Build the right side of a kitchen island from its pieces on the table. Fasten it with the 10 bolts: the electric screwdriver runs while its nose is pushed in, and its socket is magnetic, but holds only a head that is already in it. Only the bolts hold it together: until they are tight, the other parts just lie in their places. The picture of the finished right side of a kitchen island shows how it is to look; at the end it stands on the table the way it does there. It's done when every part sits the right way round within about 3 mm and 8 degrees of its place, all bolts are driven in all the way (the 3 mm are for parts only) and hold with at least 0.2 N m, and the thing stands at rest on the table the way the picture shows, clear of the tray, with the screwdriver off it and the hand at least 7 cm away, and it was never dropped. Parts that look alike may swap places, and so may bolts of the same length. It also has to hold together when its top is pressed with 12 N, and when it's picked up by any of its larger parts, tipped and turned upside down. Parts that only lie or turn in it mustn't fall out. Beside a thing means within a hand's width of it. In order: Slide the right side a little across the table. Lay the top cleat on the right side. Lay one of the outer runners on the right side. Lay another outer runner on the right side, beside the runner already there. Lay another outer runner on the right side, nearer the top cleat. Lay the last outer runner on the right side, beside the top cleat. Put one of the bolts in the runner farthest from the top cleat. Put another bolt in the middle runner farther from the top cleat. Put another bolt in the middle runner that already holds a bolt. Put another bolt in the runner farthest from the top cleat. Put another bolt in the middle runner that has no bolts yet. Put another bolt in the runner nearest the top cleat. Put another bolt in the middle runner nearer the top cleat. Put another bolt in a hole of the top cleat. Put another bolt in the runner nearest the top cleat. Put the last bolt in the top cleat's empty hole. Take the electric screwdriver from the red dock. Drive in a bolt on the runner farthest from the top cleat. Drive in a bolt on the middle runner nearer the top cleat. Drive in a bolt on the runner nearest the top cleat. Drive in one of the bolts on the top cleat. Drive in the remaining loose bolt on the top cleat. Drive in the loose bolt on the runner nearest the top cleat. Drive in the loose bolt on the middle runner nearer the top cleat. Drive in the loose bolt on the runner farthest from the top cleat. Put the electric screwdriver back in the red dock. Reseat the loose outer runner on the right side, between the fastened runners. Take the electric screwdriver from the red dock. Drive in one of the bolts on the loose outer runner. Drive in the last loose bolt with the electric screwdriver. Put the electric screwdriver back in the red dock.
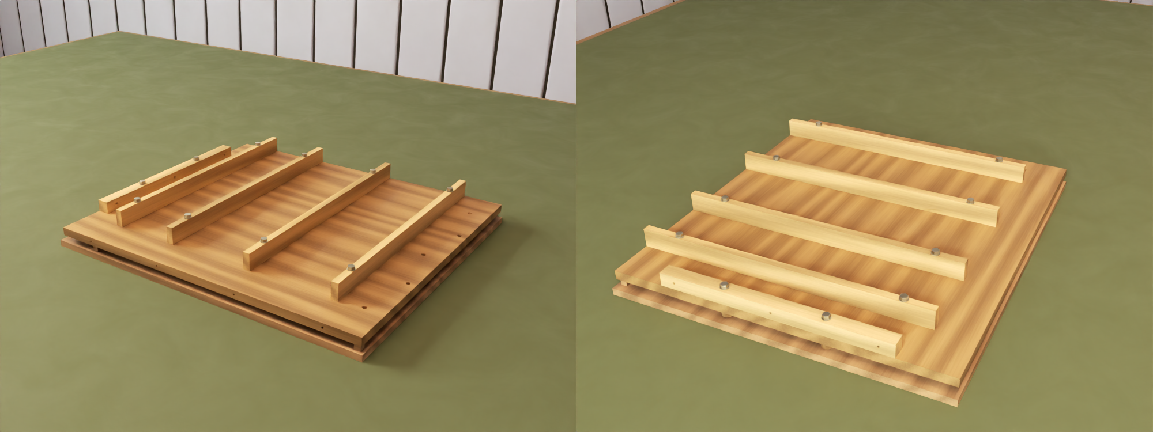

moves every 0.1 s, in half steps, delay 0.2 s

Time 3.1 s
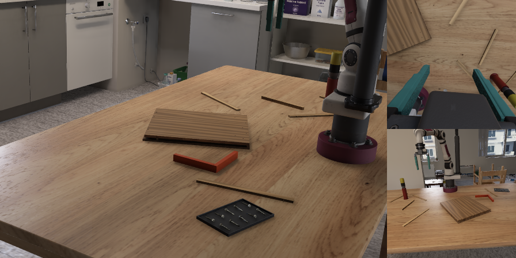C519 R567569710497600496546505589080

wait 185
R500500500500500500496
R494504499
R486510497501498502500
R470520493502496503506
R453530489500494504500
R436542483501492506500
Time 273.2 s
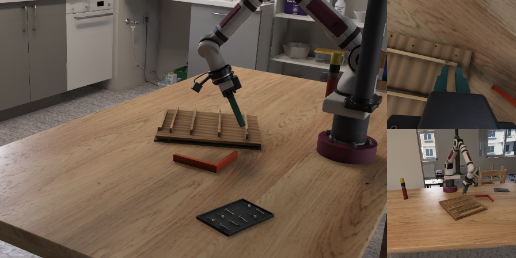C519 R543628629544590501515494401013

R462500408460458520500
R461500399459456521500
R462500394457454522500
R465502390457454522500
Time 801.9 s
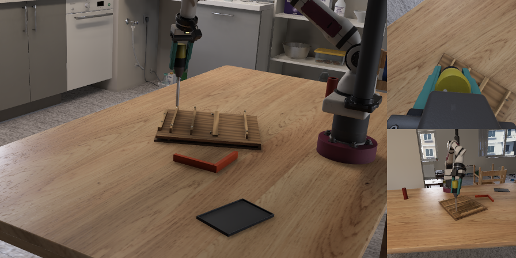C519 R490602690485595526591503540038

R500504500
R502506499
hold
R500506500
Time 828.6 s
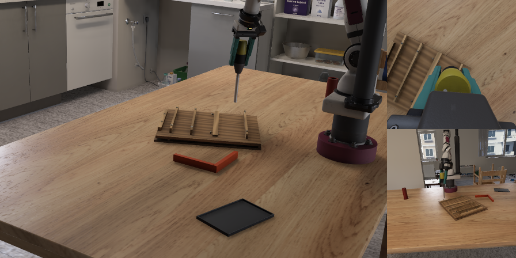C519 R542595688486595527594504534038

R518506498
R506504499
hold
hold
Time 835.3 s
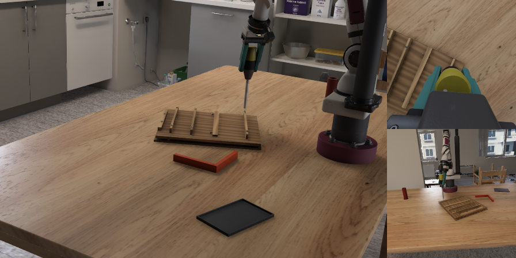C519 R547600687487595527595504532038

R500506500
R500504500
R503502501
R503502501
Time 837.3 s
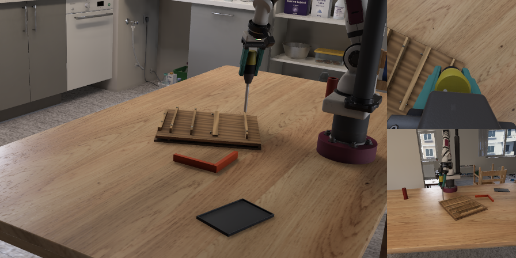C519 R547603687487595527595504532038

hold
hold
R500506500
hold
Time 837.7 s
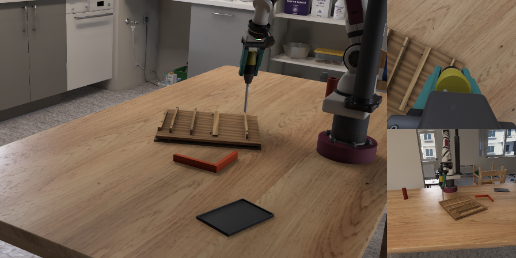C519 R547603687487595527595504532038

hold
hold
hold
R502506499
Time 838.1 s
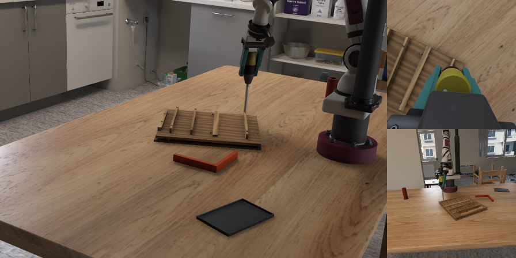C519 R547603687487595527595503532038

hold
hold
hold
R500506500
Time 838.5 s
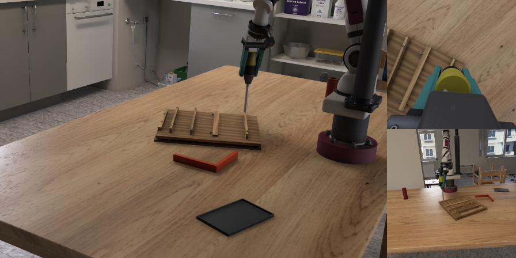C519 R547603687487595527595504532038

hold
hold
hold
hold
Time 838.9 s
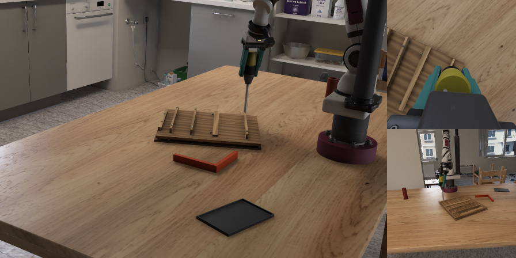C519 R547603687487595527595504532038

R502506499
hold
R500506500
hold
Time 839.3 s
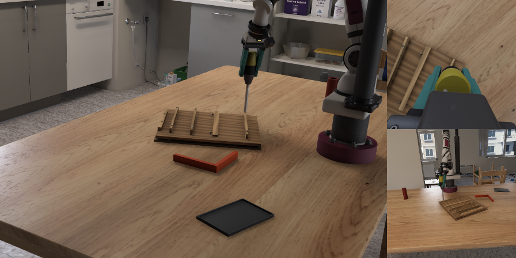C519 R547604687487595527595504532038

hold
hold
hold
R500506500
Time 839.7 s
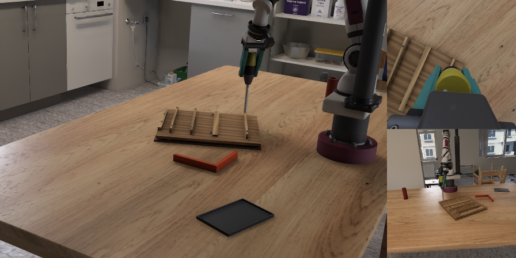C519 R547604687487595527595503532038

hold
hold
hold
hold
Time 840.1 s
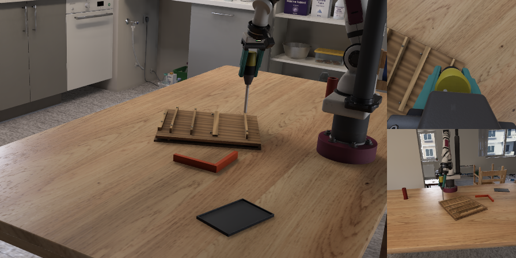C519 R547604687487595527595503532038

hold
hold
R500506500
hold
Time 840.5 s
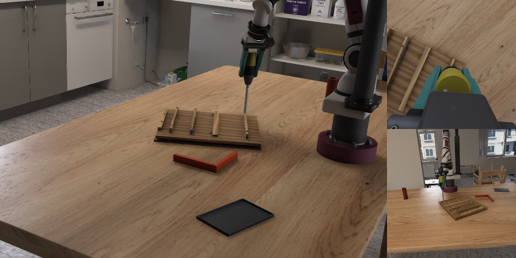C519 R547604687487595527595503532038

hold
hold
hold
hold
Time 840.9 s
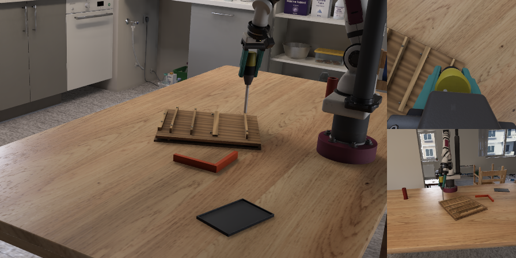C519 R547604687487595527595503532038

hold
R500506500
hold
hold
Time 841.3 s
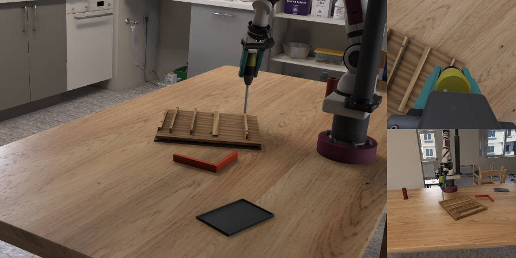C519 R547604687487595527595503532038

hold
R502506499
hold
hold
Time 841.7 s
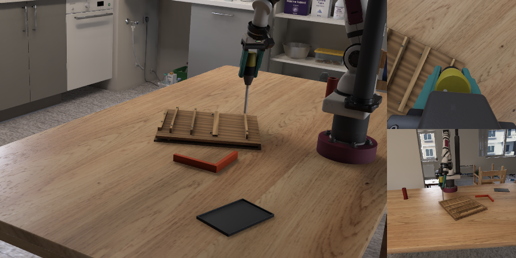C519 R547604687487595527595503532038

hold
R500506500
hold
hold
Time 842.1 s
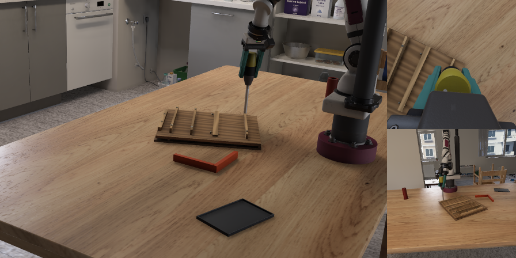C519 R547604687487595527594503533038

hold
hold
hold
hold
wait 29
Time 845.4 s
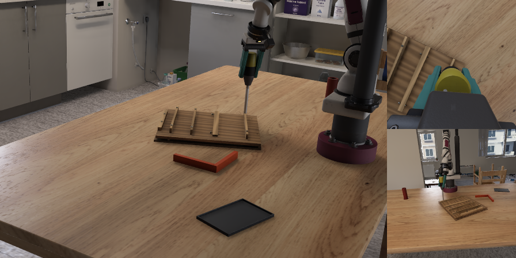C519 R547604687487595527595503532038

hold
hold
hold
hold
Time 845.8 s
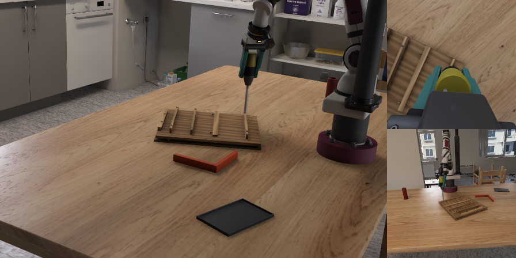C519 R547604687487595527595503532038

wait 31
R500506500500498500500
R500504500
R500502500500496500500
R500500500500496500500
R500498500500496500500
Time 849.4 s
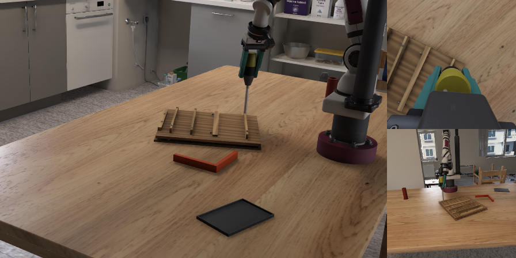C519 R547604687487595527594503534038

R500494500500496500500
R500490500
R501482502
R502476503
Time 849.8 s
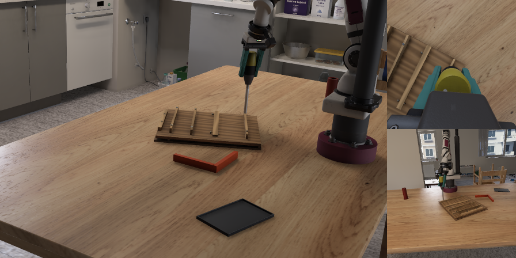C519 R547603687486595527593504536038

R505474508500502500500
R515472521500504500500
R525472536500506500500
R539474556500510500500
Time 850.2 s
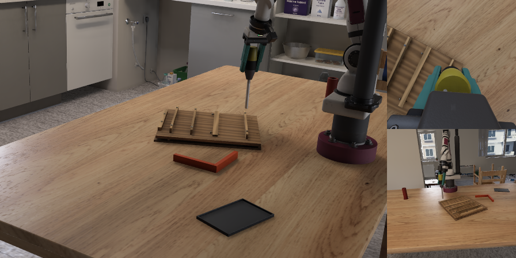C519 R549598689486595526594504535038

R552478569502512499500
R563482579502512499500
R570484579502514499500
R575482578502516499500
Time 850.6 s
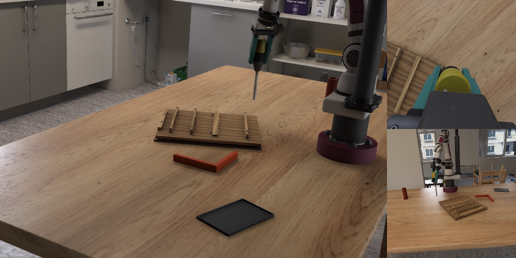C519 R559594702488596527596504528038

R576480577503514498500
R581480577503514498500
R585480572503514498500
R588482570501514497500
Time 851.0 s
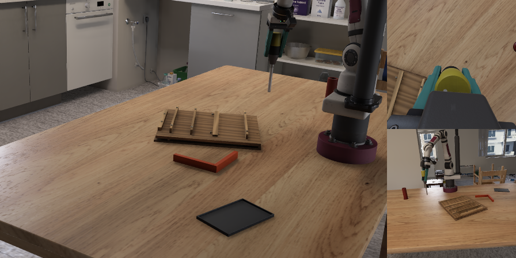C519 R574591718490595528598505519038

R591484566501514497500
R591484563503514498500
R593482560503514498500
R596480556501514497500
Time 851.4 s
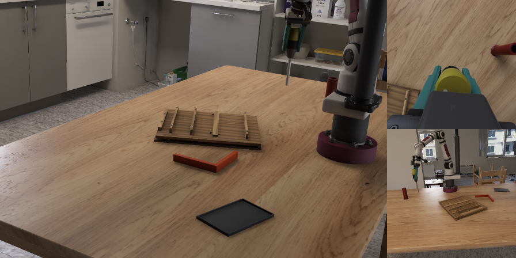C519 R593587732493595529599505510038

R598482552501514497500
R599484549502514499500
R599484547502512499500
R598486540502512496500
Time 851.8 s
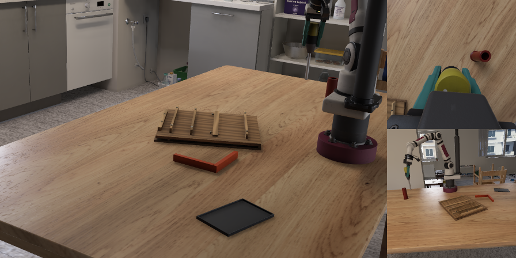C519 R613584742496595529600505500038

R591490533502512496500
R575502526502510499500
R555518517502506499500
R534536509501504497500
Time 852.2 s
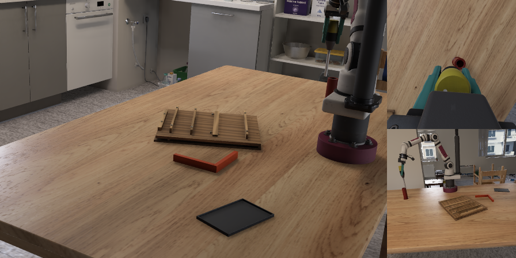C519 R631582750498595530600504493038

R518550506
R507562503
R500568500
R497568499
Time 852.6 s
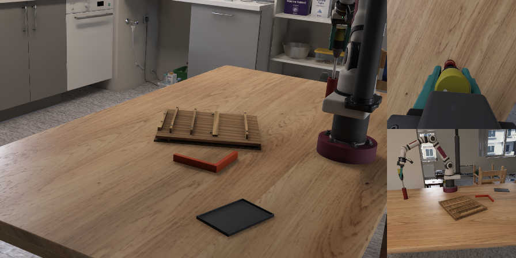C519 R636592751500595530600503491038

R497564499
R499554498
R501542497
R502528499
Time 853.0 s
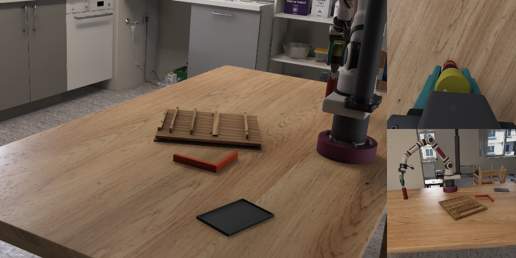C519 R636606751500595530600503491038

R500518500
R500510500
R500504500
R500502500
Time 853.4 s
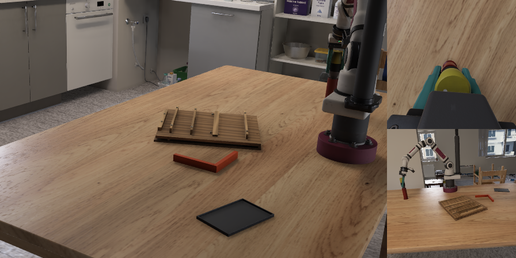C519 R636611751500595530600503491038

hold
hold
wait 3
R500500500500500500518
hold
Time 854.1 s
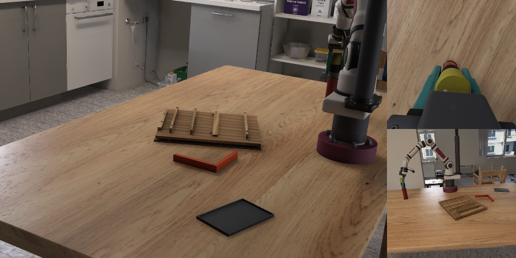C519 R636611751500595530600503491038

hold
hold
hold
hold
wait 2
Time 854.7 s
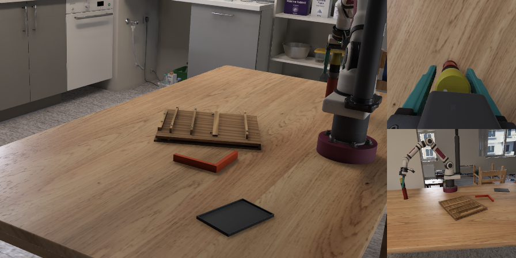C519 R636611751500595530600503491056

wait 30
R502496499
R501488497
R499474491
R497458488
R497444483
R497434480
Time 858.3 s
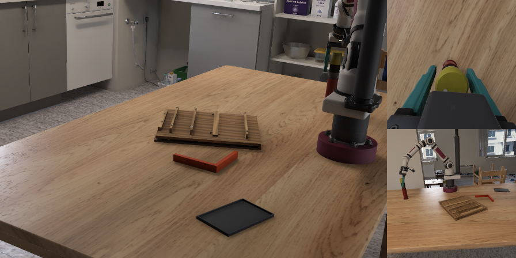C519 R636607750500595530600503491056

R491434477
R478440480
R459454483497500502500
R438470484494500501500
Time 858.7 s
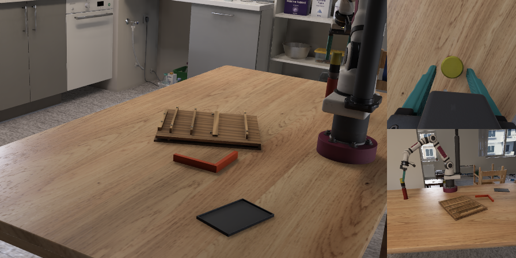C519 R634594746500595531600503491056

R419486487494498501500
R404500486494498501500
R397510482492498503492
R392516478492498503500
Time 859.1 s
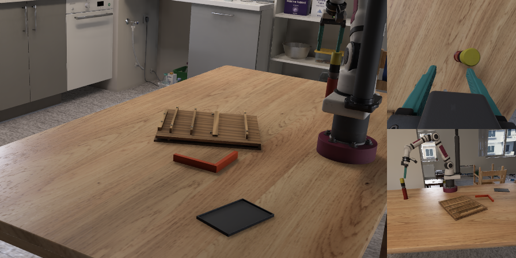C519 R620589742499596528600503491056

R393520472492498503500
R396522468492498503500
R397524463492498503500
R399528459492496503500
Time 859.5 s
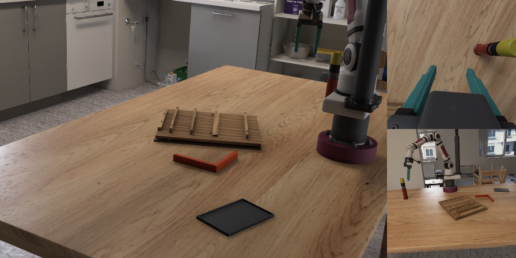C519 R599592737499597523600503492056

R402530455492496503500
R403532454493498504500
R406536450493498504492
R410538445492498503500
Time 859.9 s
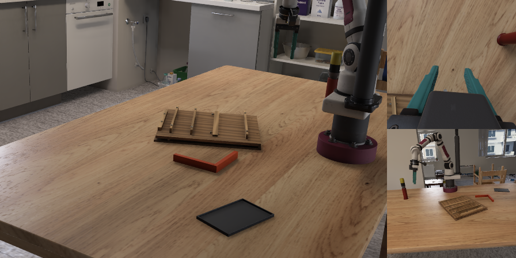C519 R578597728499598518600503494048

R412540442492498503500
R415540439492498503500
R418542436490498504500
R421542434490498504500
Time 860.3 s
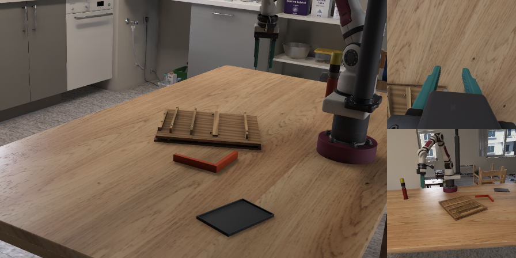C519 R560605717498599514600503494040

R423546433493498504490
R426548430493498504500
R431550427492498503500
R436554427492498503500
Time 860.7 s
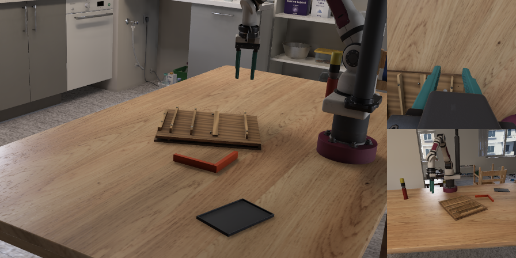C519 R544614703497600509600503496040

R440556426492498503500
R446558428492498503500
R455558436492498503500
R466556448
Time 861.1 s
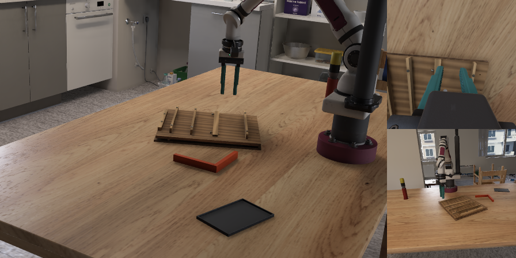C519 R531625688497600504600503497030

R478550464
R486542478
R494530490
R498518497498500501500
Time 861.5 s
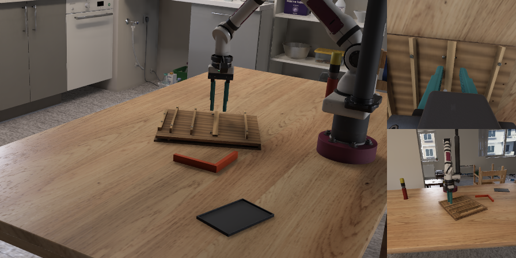C519 R525636678496600502600504497030

R499510498
hold
hold
hold
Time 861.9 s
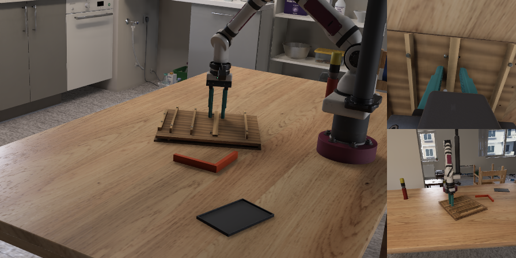C519 R525640677496600501600504497030

hold
hold
hold
hold
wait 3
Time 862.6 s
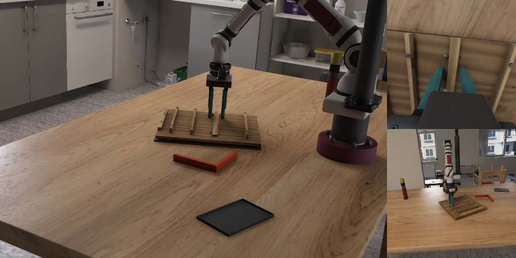C519 R525640677496600501600504497030

hold
hold
hold
hold
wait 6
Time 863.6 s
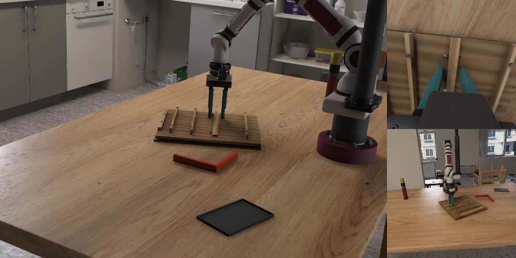C519 R525640677496600501600504497030

hold
hold
hold
hold
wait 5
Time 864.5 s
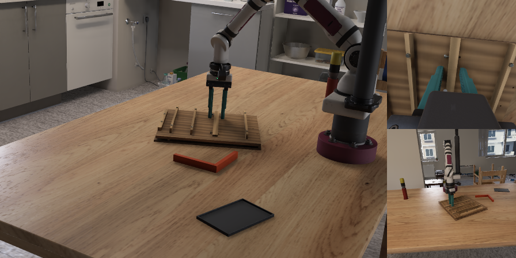C519 R525640677496600501600504497030

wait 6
R500500500500500500470
hold
hold
hold
hold
hold
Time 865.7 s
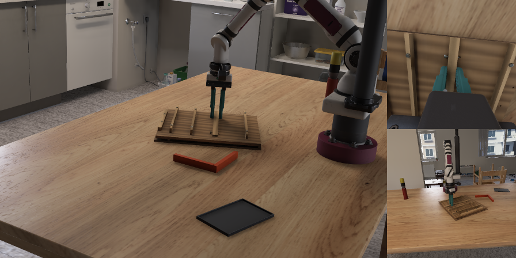C519 R525640677496600501600504497015

hold
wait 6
R500496500
R500490500
R498484501498498504500
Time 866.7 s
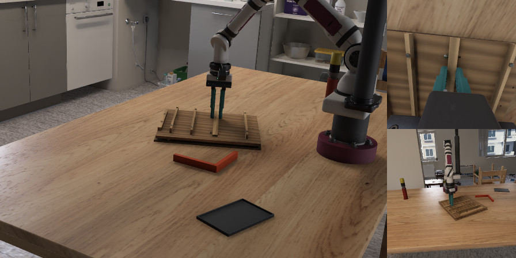C519 R525639677496600501600504497015

R497482502496496509500
R494482506493494516500
R491486508490492522500
R488490515489488528500
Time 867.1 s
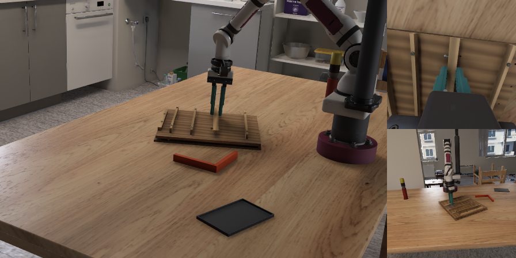C519 R524636678490599498599510500015

R488496519491488531500
R489498521492488533500
R490500522494490532500
R491502520493490530500
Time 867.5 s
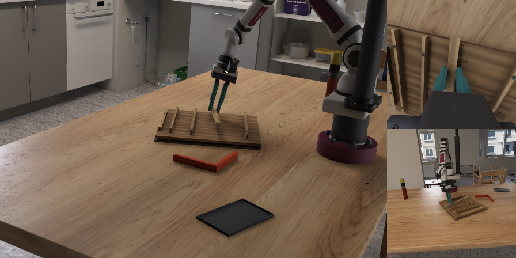C519 R520635681469595490595532506015

R491502520493490530500
R490500518492488533500
R488500522492486536500
R484500524490484541500
